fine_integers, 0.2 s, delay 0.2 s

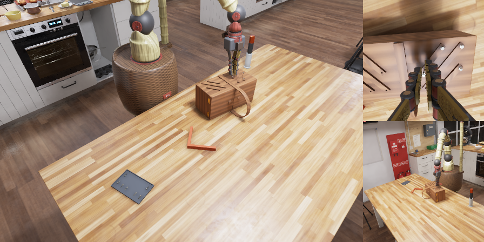R 467 235 953, 9 -2 -100, 23 97 0, 6. Base. Camera 1090 -684 1587, -55 49 -67, 68 73 -2
46693,23475,95292,3568,30320,-199,591,0,0,0

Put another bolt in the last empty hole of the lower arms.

46790,23427,94780,3567,30327,-206,6,-2,2,0
